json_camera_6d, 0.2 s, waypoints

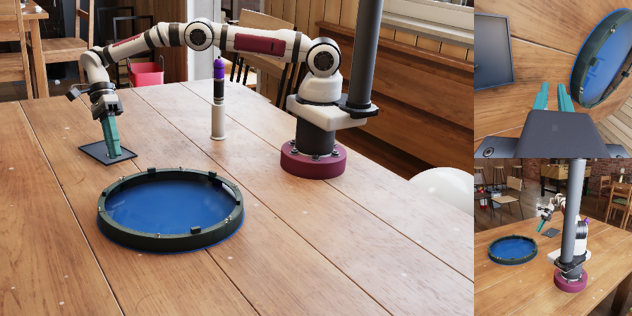R -301 -14 1308, 24 96 -15, 59 -27 -76, 14. Camera 585, 3 -91 -41
{"arm": {"position": [-0.301, -0.014, 1.308], "rotation": [0.767, -0.097, 0.634, 0.594, -0.268, -0.759], "gripper": 0.014}}

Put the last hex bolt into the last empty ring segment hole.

{"arm": {"position": [-0.309, -0.018, 1.326], "rotation": [0.869, -0.190, 0.457, 0.443, -0.114, -0.889], "gripper": 0.014}}
